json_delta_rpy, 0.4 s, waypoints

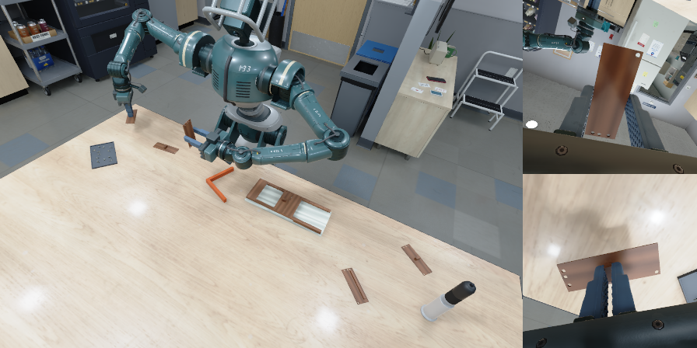R 290 -435 843, 0 0 -100, 77 64 0, 7. L 399 25 998, 0 -100 0, 99 0 -17, 38. Base. Camera 977 566 1612, -64 -29 -71, -49 87 9

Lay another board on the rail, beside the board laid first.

{"right": {"position": {"x": 0.0, "y": 0.2, "z": 0.2}, "rotation": {"roll": -0.1, "pitch": 0.0, "yaw": 0.0}, "grip": 0.00}, "left": {"position": {"x": 0.0, "y": 0.3, "z": 0.0}, "grip": 0.31}, "base": {"forward": 0.0, "left": 29.0, "turn_left": 0.0}}
